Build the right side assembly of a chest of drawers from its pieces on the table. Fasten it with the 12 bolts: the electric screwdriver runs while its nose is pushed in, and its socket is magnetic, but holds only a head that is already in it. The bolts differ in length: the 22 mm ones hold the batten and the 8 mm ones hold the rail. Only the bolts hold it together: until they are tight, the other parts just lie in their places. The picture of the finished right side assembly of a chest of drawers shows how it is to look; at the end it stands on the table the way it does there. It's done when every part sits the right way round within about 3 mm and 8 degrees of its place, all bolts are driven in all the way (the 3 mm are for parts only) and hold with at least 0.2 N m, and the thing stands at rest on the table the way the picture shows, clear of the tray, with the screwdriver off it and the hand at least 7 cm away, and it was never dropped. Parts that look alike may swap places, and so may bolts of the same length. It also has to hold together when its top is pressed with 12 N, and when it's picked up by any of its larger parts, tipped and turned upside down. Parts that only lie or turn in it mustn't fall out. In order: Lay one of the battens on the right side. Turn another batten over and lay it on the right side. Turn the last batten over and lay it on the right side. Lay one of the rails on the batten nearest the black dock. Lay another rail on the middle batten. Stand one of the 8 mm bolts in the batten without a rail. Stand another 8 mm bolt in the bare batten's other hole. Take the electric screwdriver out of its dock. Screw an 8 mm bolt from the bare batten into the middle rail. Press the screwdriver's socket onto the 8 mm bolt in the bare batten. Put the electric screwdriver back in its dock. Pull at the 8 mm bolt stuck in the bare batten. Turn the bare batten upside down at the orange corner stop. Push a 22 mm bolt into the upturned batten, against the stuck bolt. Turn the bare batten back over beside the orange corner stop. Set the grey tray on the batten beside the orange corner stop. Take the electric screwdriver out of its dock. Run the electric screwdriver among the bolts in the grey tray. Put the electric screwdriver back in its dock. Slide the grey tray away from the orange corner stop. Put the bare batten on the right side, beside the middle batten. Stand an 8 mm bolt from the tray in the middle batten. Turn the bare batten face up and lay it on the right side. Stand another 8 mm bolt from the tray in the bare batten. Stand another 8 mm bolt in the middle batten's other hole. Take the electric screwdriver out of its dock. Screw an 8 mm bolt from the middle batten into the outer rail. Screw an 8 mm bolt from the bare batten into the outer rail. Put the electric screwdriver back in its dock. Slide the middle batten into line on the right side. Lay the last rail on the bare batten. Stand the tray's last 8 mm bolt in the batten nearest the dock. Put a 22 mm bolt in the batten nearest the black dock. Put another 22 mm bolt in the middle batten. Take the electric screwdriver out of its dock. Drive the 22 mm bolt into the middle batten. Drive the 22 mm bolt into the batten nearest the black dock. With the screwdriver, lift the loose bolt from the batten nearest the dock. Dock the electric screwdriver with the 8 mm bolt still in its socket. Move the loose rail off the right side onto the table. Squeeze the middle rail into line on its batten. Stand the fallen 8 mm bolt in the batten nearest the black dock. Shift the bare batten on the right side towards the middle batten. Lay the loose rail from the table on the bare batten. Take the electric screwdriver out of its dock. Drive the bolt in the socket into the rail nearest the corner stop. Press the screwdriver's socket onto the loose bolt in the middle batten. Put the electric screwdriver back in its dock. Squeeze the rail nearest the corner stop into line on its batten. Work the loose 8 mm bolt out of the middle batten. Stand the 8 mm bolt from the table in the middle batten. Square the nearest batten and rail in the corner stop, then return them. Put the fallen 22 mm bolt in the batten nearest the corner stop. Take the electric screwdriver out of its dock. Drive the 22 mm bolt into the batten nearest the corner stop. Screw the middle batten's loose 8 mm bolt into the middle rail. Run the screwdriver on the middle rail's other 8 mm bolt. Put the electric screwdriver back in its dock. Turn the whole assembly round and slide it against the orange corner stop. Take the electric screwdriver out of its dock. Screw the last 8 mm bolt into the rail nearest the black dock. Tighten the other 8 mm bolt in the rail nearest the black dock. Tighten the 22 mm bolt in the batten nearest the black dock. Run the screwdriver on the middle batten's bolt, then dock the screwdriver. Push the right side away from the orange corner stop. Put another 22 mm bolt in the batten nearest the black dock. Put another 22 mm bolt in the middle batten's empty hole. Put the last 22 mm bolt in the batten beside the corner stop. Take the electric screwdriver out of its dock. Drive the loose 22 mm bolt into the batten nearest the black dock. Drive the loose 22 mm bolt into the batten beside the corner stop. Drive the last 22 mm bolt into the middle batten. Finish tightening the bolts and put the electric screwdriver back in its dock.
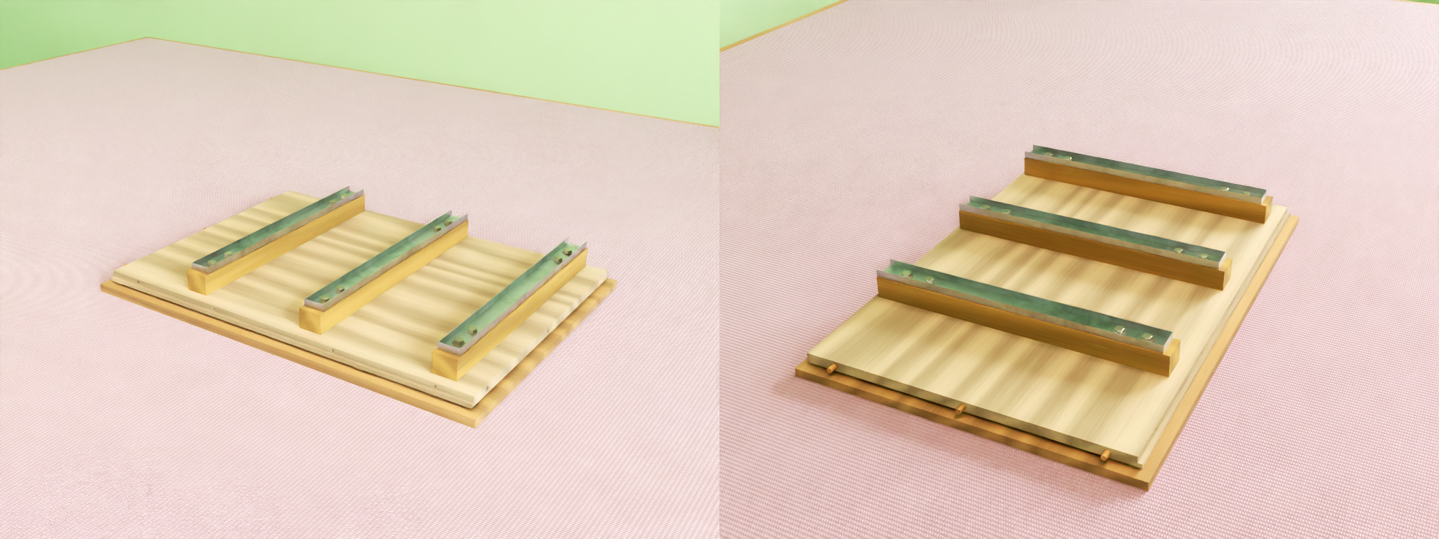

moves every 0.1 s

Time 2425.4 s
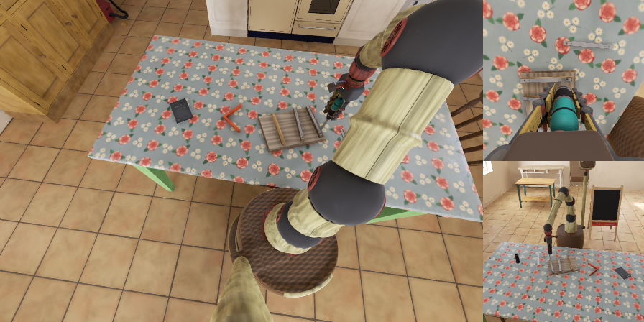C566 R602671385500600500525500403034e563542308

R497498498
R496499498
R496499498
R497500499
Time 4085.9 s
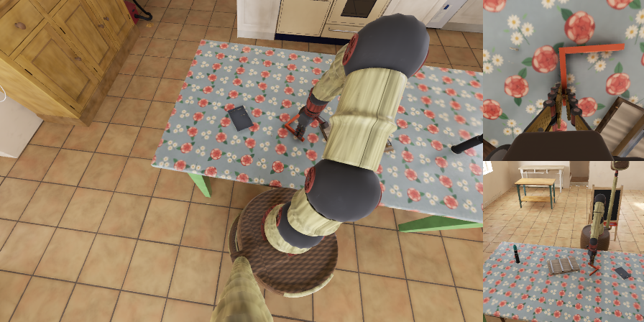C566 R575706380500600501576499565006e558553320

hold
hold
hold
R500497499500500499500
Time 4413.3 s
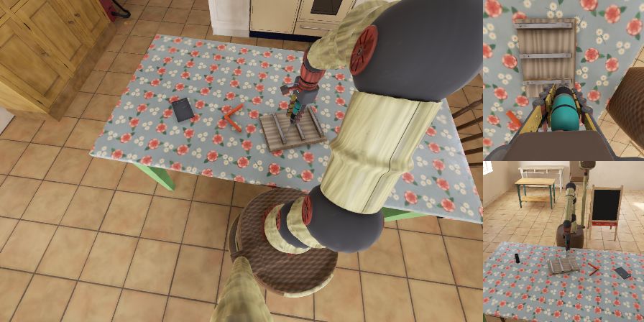C566 R558667378500600498523498403034e546535297

R516501545501509500500
R518500547501510500500
R518500547501510500500
R517500545501510499500
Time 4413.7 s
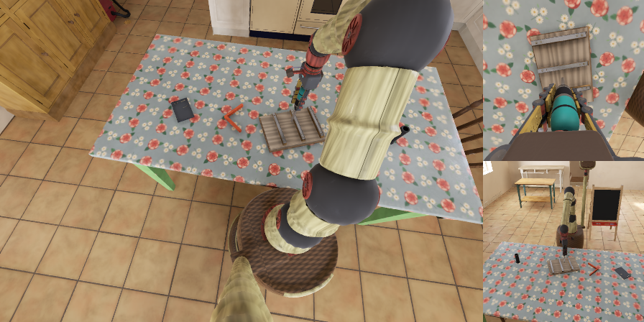C566 R565668397499600498509498400034e550541313

R515503542501509499500
R511504534501507499500
R508505523501505500500
R505504512502503500500
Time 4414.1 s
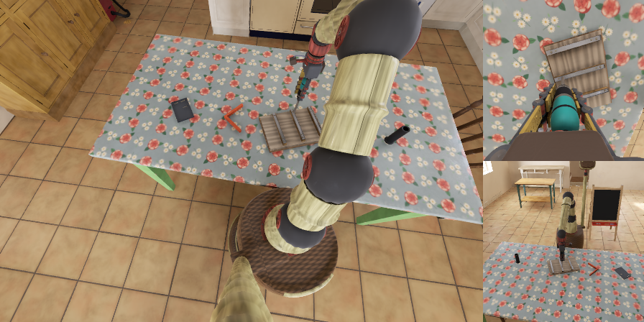C567 R570671412499600497498497400034e553549324

R502502505
R500500500501501499500
R499499499
hold
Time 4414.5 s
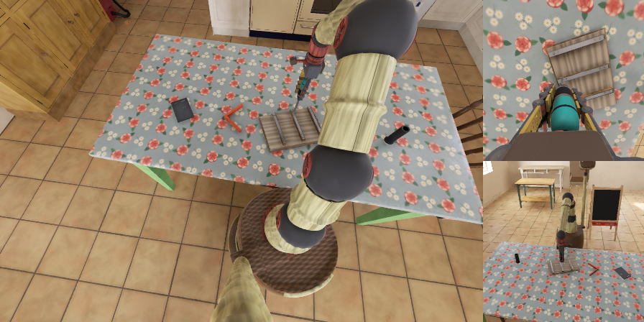C566 R571672414499600499496499400034e554550326

hold
hold
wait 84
R499497499
R498497499
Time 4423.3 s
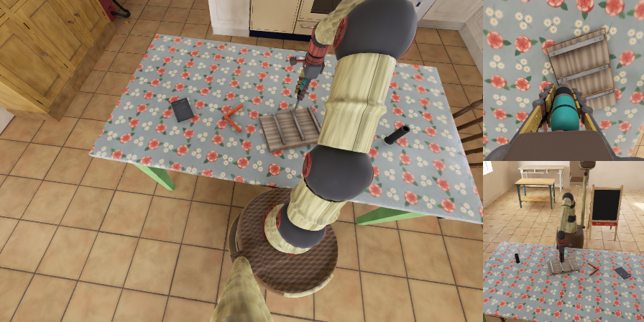C566 R571673414499600499496499400034e554550326

R496497500
R494497500
R495497500
R497498499
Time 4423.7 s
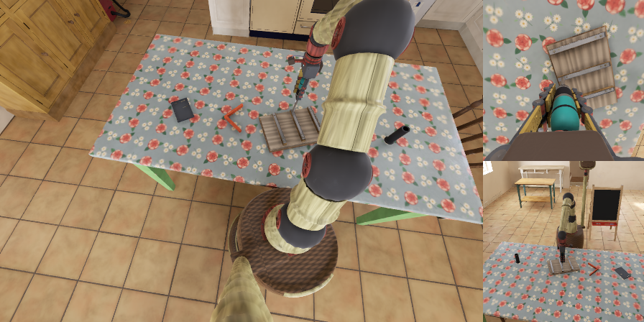C566 R569673414499600499496499400034e553550326

R498499499
R498500499
R499500499
R499500499
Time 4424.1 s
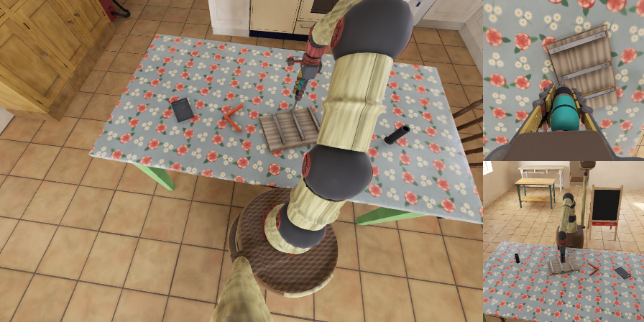C566 R569674414499600499496499400034e553550327

hold
R499497498
hold
hold
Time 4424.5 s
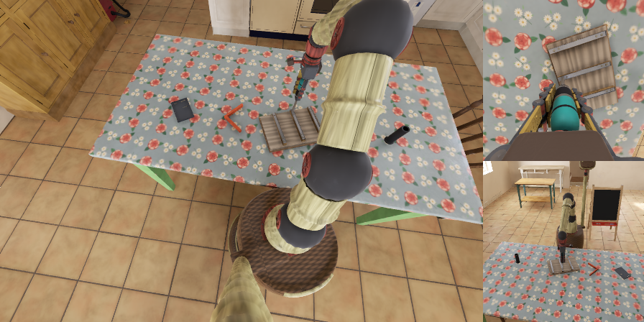C566 R569674414499600499496499400034e553550327

R500497499
hold
hold
hold
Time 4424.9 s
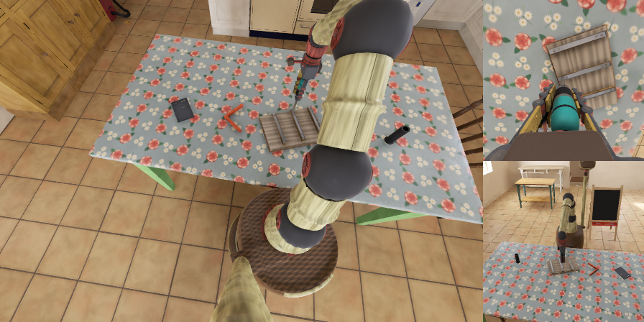C566 R569674414499600499496499400034e553550327

hold
hold
hold
hold
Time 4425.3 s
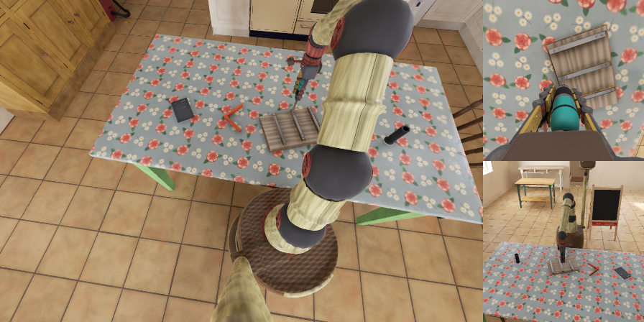C566 R569674414499600499496499400034e553550327

hold
hold
hold
hold
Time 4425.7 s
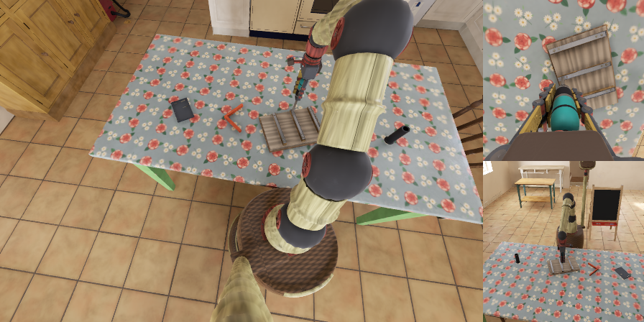C566 R569674414499600499496499400034e553550327

hold
hold
hold
hold
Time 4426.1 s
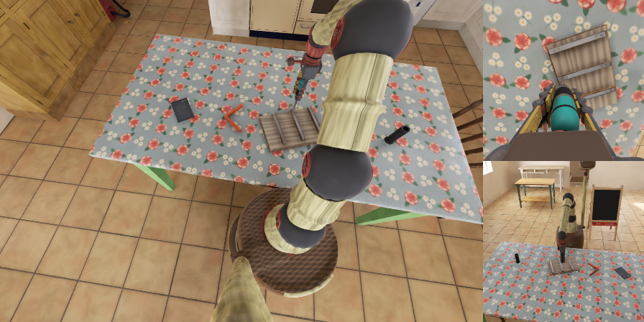C566 R569674414499600499496499400034e553550327

hold
hold
hold
hold
